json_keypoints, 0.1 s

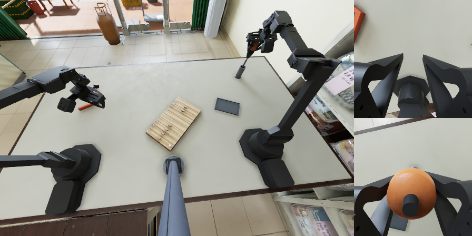R 595 -533 206, 31 -4 -95, -13 -99 0, 38. L 302 342 149, 1 0 -100, -48 -88 -1, 34. Head -6 60. Camera -94 -7 652, 50 -5 -87, -10 -100 0
{"right": {"points": [556.9, -528.0, 320.2, 598.3, -504.0, 206.4, 591.1, -561.2, 206.4]}, "left": {"points": [301.1, 341.2, 269.5, 289.3, 318.1, 149.3, 315.3, 365.0, 149.7]}, "head": [-0.099, 1.047]}

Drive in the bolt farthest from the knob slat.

{"right": {"points": [543.2, -506.0, 325.8, 584.9, -483.2, 212.5, 580.3, -536.1, 212.6]}, "left": {"points": [301.1, 341.2, 269.2, 289.3, 318.2, 149.0, 315.2, 364.9, 149.4]}}
